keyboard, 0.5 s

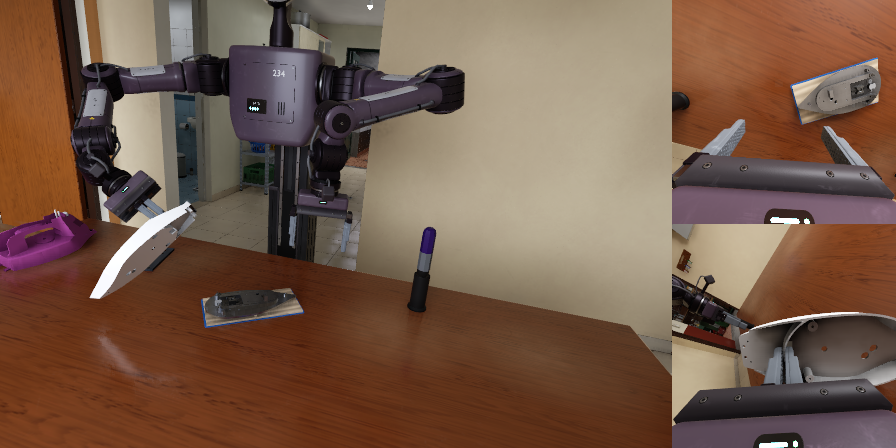R -362 301 805, 84 46 -28, -54 65 -54, 3. L -14 330 820, -4 100 0, -100 -4 0, 110. Base. Camera 493, 3 32 95, 100 -8 0

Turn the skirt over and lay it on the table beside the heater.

R> d54 r48 s1 k9 q3 l23 x3 L> d14 r11 s18 k6 e11 l4
